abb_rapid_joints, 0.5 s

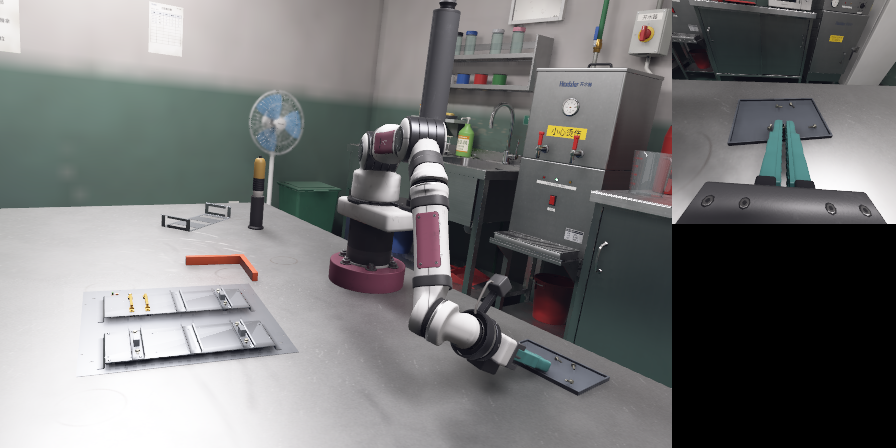R joints -63 75 73 32 95 1, -2 446 16, -91 12 -40, 13 99 0, 4. Camera 711 862 376, -57 -79 -22, -82 56 10
MoveAbsJ [-62.5,75.3,73.1,32.4,94.8,1.2], vmax, fine, tool0;
g_MoveTo 4.5;

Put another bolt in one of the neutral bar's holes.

MoveAbsJ [-61.3,72.5,74.2,30.9,95.8,0.5], vmax, fine, tool0;
g_MoveTo 0.0;
